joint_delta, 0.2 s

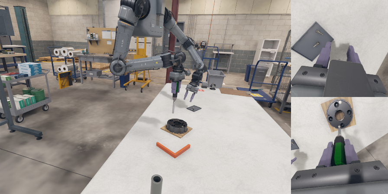R joints -16 9 -26 124 5 -106 -133, 290 -128 249, 0 0 -100, -41 -91 0, 28. L joints 40 45 -87 83 -52 -8 42, 317 220 82, -19 -30 -94, -94 -21 26, 44. Torso joints 638. Base. Camera 525 -1080 549, -40 85 -34, 90 43 4

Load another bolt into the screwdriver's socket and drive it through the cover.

R500500500502500498500472 L523499468509513496435500 B500500500
